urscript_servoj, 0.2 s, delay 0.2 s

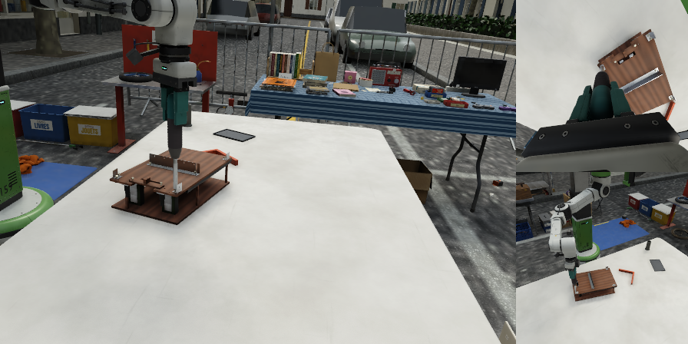R joints 77 80 -88 57 -100 86 107, 767 -434 1024, 0 0 -100, -80 60 0, 32. Torso joints 543. Base. Camera 1051 -1332 1266, -9 93 -36, 99 13 7
servoj([1.3430, 1.3876, -1.5358, 0.9915, -1.7443, 1.4989, 1.8696])
rq_move(167)
set_torso([0.543])
set_base([0.000, 0.000, 0.0000])

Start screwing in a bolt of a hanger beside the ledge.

servoj([1.3407, 1.3929, -1.5495, 0.9847, -1.7301, 1.4919, 1.5350])
rq_move(255)
